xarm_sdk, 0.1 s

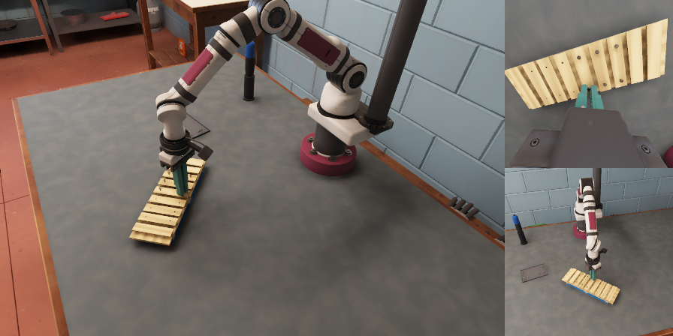R 463 -46 49, -1 0 -100, -89 -45 1, 6. Camera 667 580 685, -42 -63 -66, -85 53 4
arm.set_servo_cartesian([463.4, -45.6, 48.7, 179.6, 0.0, -63.1])
arm.set_gripper_position(63)

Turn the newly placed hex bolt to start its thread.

arm.set_servo_cartesian([463.4, -45.6, 45.6, 179.9, 0.2, -88.5])
arm.set_gripper_position(0)
